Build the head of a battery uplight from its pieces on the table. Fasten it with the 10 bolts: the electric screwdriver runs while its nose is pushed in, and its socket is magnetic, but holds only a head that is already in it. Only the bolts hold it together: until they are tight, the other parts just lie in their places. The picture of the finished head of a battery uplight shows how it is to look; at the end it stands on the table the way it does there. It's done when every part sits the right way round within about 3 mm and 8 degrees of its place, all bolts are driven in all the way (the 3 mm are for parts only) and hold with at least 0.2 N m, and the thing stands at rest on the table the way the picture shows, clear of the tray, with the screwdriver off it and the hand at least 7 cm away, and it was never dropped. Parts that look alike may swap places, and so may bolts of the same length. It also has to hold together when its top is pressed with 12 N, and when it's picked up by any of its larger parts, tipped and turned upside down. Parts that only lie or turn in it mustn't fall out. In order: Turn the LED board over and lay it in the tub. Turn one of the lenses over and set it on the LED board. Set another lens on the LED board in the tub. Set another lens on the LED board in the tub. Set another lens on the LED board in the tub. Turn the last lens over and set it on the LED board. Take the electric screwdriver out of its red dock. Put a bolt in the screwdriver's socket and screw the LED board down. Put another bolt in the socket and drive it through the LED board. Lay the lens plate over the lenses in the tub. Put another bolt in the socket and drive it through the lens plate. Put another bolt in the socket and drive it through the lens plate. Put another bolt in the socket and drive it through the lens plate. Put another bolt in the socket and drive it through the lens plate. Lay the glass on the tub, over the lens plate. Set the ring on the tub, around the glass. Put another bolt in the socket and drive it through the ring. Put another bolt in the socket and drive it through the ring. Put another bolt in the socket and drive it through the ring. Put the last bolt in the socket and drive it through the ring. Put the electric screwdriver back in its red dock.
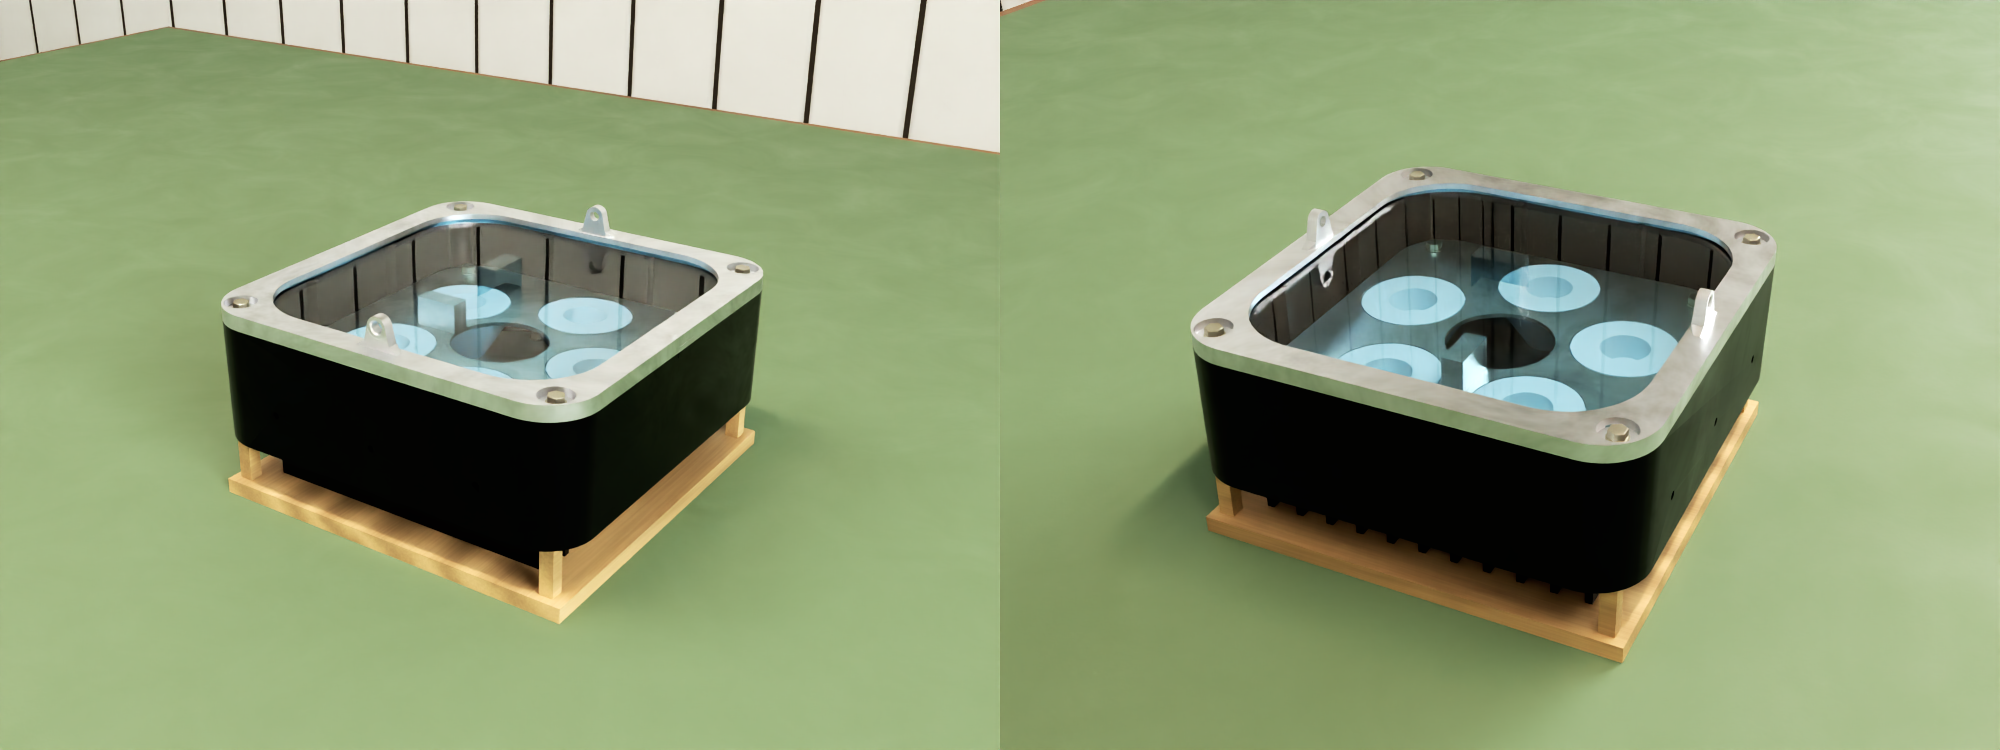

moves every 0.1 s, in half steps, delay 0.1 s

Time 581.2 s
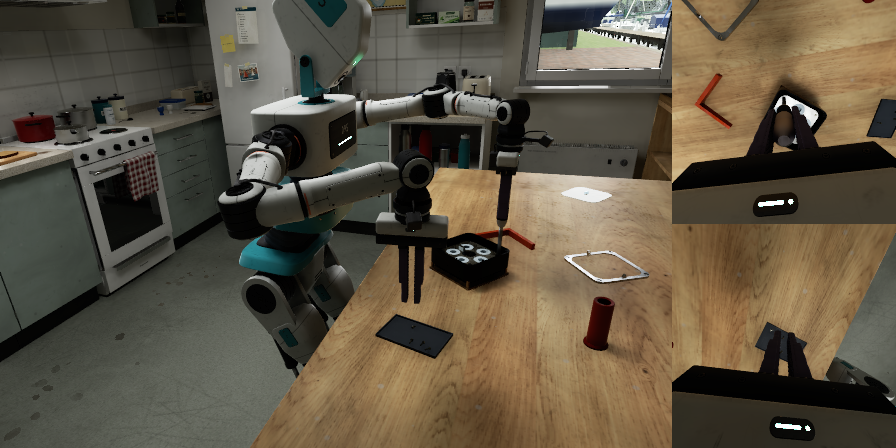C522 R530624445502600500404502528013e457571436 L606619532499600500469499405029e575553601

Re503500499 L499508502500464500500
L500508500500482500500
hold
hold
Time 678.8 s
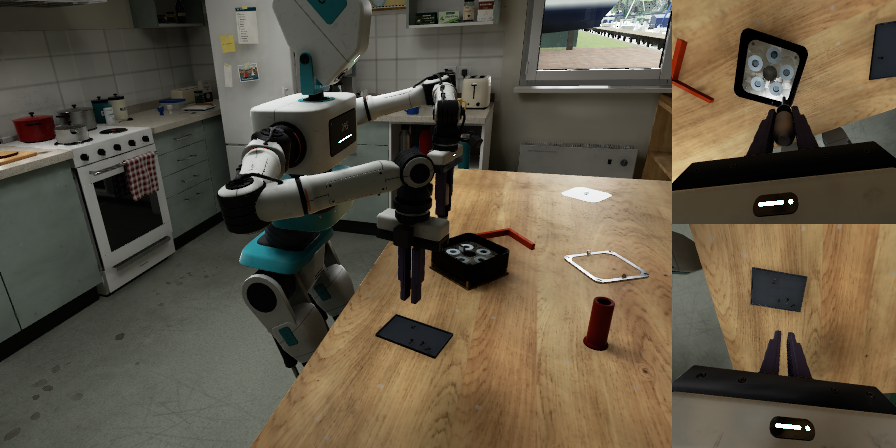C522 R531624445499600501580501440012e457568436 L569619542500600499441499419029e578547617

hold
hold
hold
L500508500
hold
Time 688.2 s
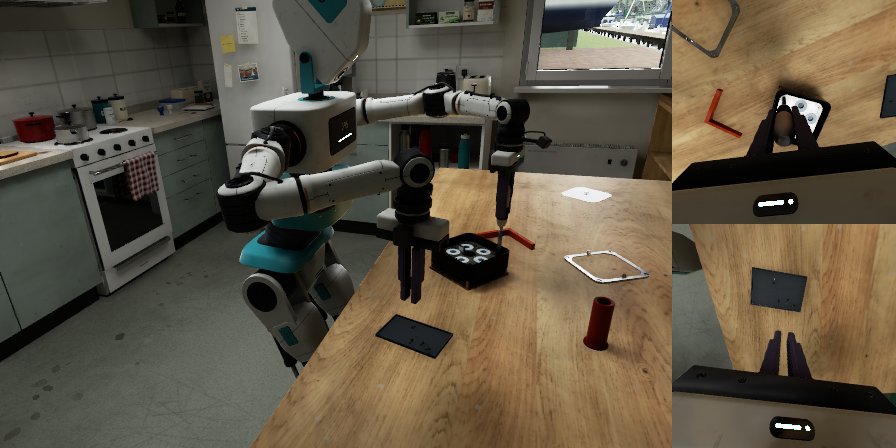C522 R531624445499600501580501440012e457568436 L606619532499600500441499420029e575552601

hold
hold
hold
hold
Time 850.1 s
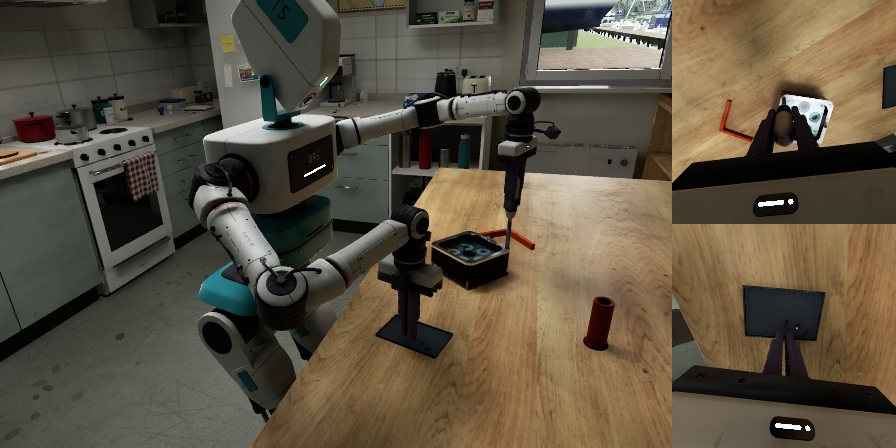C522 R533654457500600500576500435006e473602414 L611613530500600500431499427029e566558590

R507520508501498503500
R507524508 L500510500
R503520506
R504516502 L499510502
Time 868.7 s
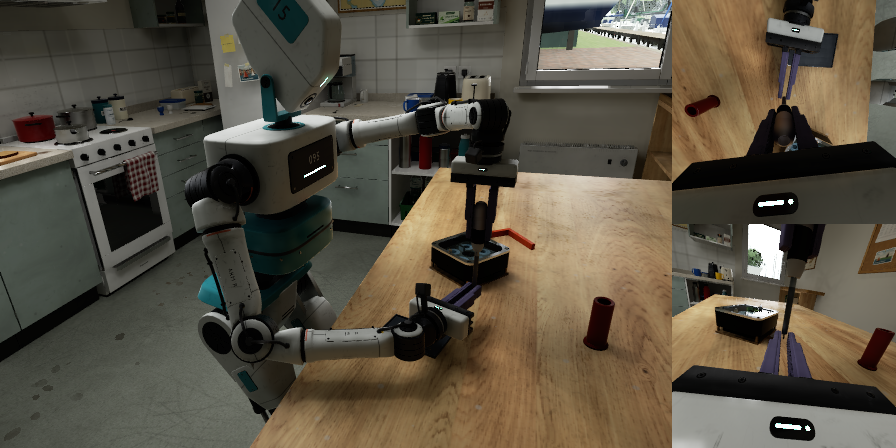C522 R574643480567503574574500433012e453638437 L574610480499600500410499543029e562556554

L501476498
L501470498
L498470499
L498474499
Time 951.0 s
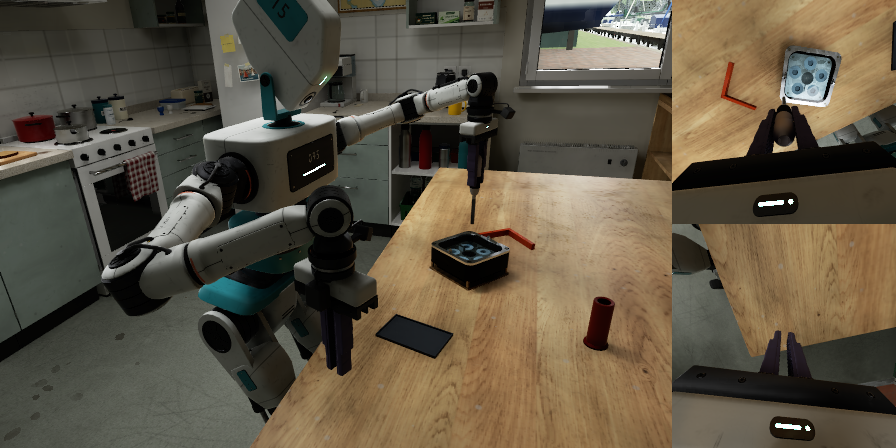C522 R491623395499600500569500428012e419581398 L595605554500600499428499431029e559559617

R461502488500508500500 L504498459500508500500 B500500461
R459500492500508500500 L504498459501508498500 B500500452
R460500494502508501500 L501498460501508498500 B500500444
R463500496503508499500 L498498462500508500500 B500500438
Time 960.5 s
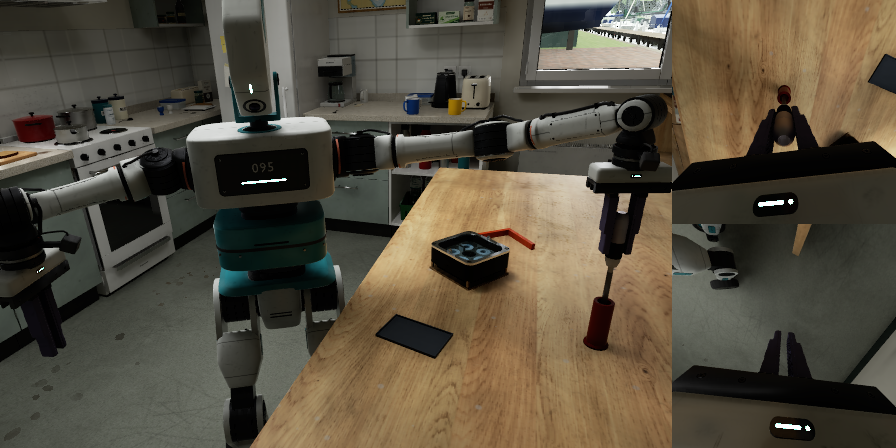C522 R368623415500600501487501401012e326580474 L632611451500600499401500513029e587563509

L500548500
L499538502
L498534499
L498534499
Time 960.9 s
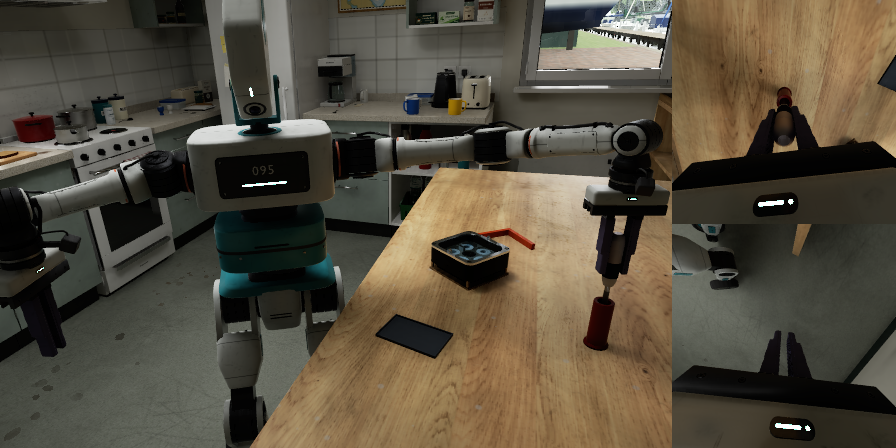C522 R368623415500600501487501401012e326582473 L632621451500600499401500513029e588566512

L500530500
L502528501
L501524503
L500520500
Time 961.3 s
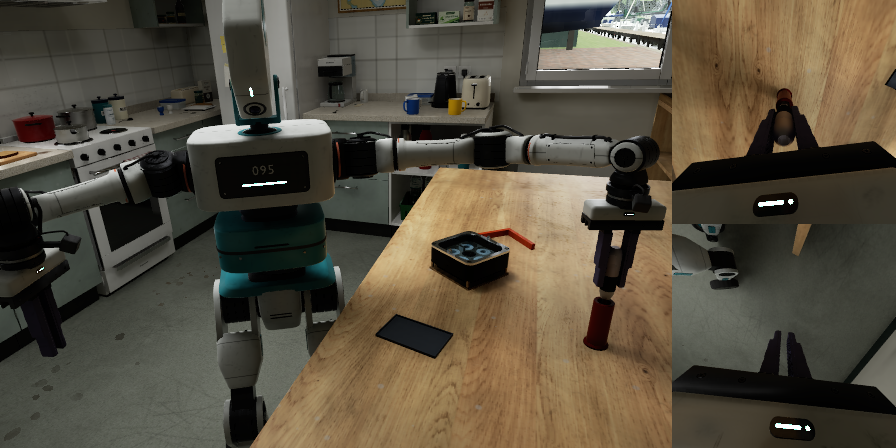C522 R368623415500600501487501401012e326582473 L633628451500600499401500513029e588568513

L500514500
L500510500
L500506500
L500506500500500500523
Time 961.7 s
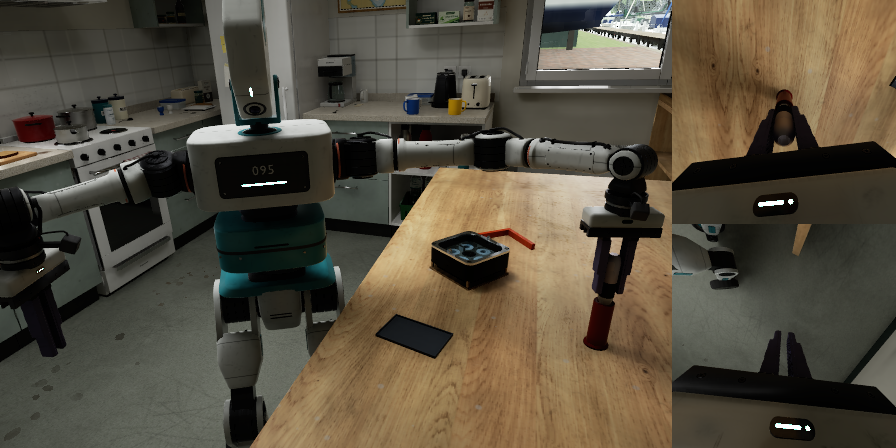C522 R368623415500600501487501401012e326582473 L632630451500600499401500513029e589569513

hold
hold
hold
hold
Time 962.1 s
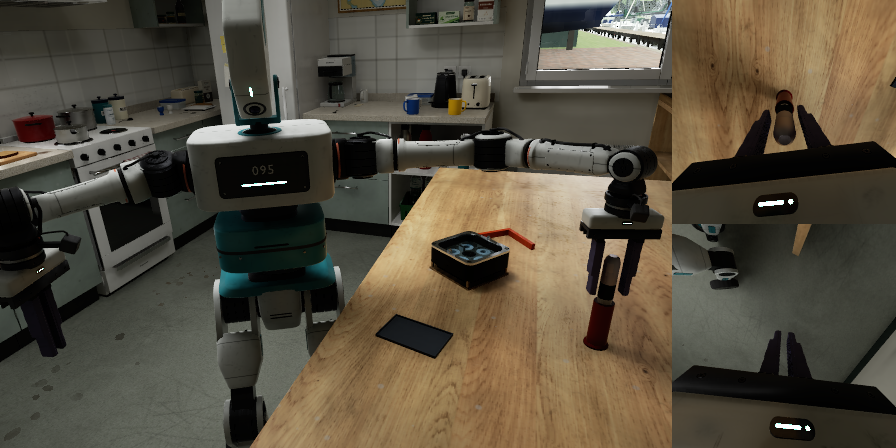C522 R368623415500600501487501401012e326582473 L633631451500600499401500513052e589569513

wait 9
L499498502
L499494502
L500482500
L500470500
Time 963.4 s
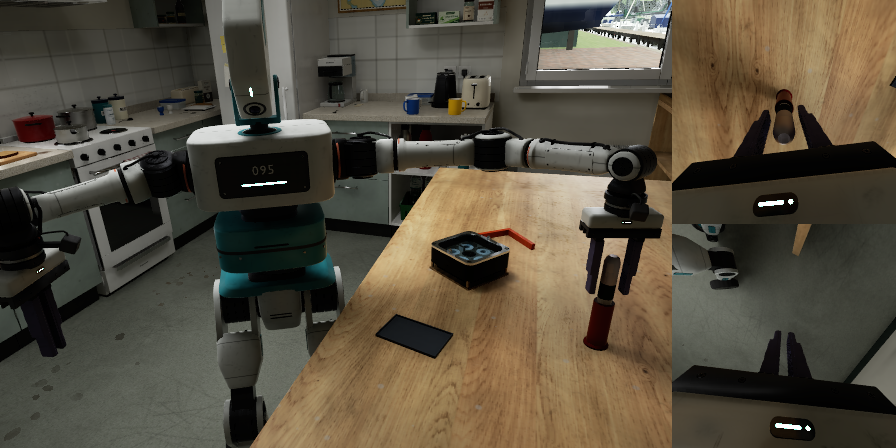C522 R368623415500600501487501401012e326582473 L632630451500600499401500513052e589569513

L500456500
L500442500
L498430499
L498422499
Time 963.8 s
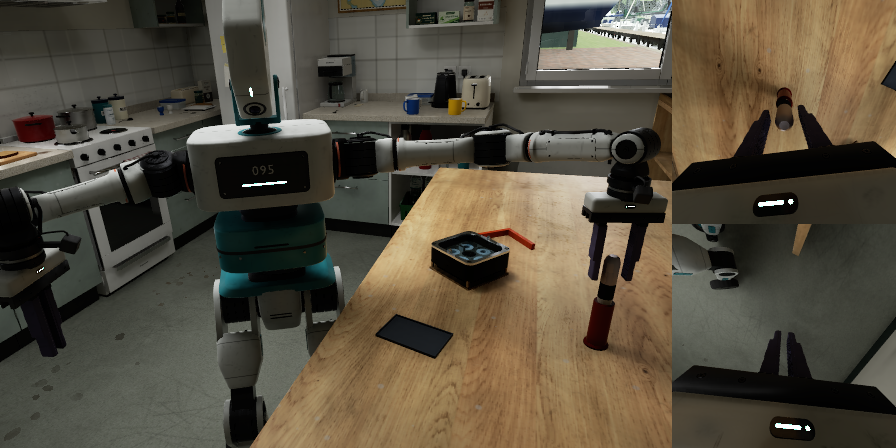C522 R368623415500600501487501401012e326582473 L632619451500600499401500514052e588566511

L498424499
L499436502e491466479
L499452502
L500468500
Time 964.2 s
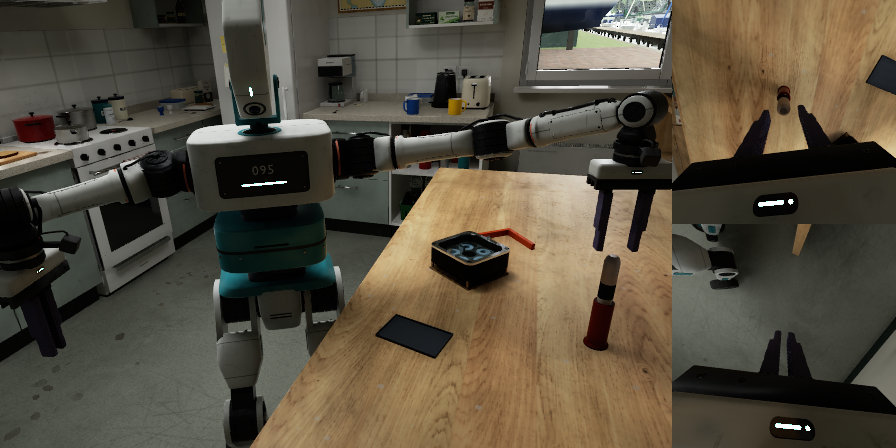C522 R368623415500600501487501401012e326581473 L632603451499600499401500514052e586559507

L500484500
L501494498
hold
L500500500
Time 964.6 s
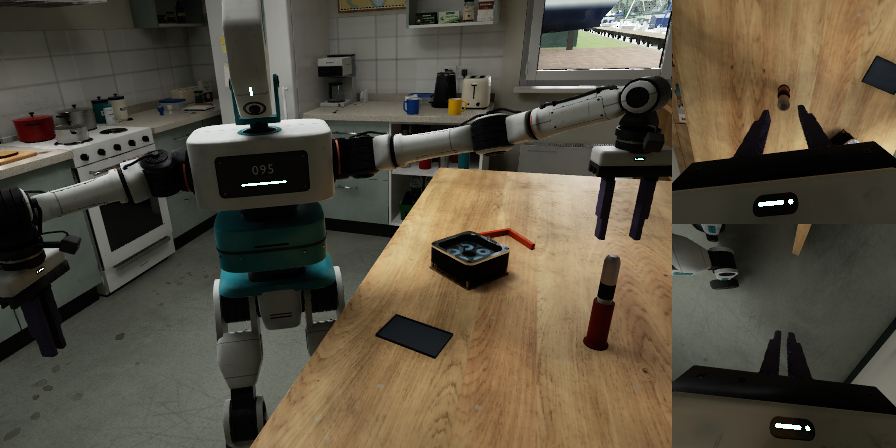C522 R368623415500600501487501401012e326581473 L632600451500600499401500514052e585558505

hold
hold
hold
hold
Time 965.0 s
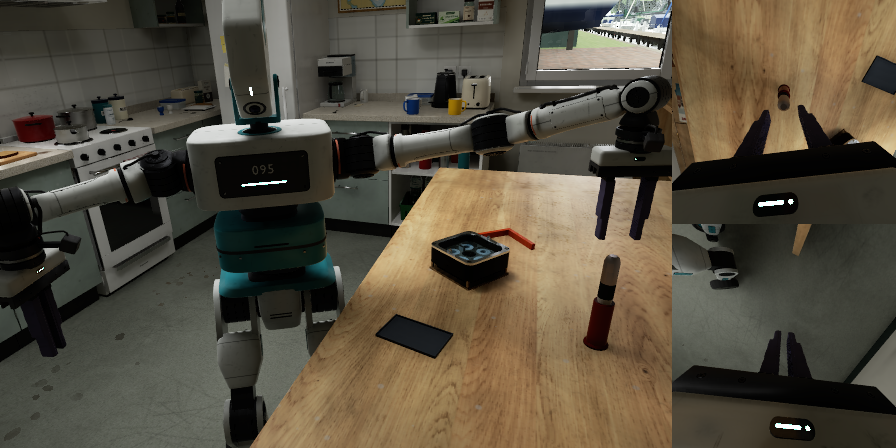C522 R368623415500600501487501401012e326581473 L632600451500600499401500514052e585558505

hold
hold
hold
hold
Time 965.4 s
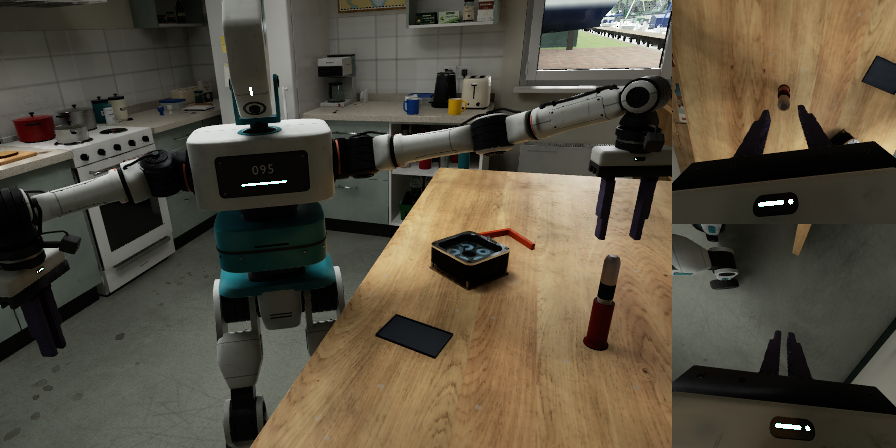C522 R368623415500600501487501401012e326581473 L632600451500600499401500514052e585558505

done
